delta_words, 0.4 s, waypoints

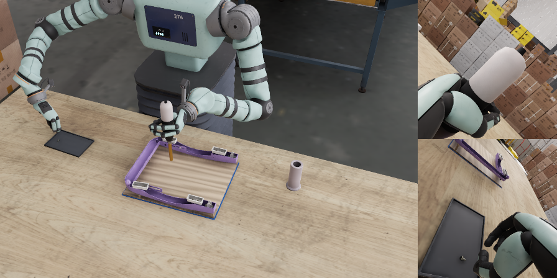R -535 1076 1323, 0 100 0, 67 0 -74, 2, tips 15 29 90, 15 50 92, 5 36 63. L -156 870 1082, -95 1 -32, -32 -6 95, 0, tips 13 -31 102, 17 -37 103, 4 -35 101. Base. Camera 1132, 0 64 77, 100 -1 0

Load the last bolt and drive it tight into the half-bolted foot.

R down 3 away 2 cw 9 open 1t500501499i500500500m500500500 L right 0 tipaway 0t505482493i497521486m500500500
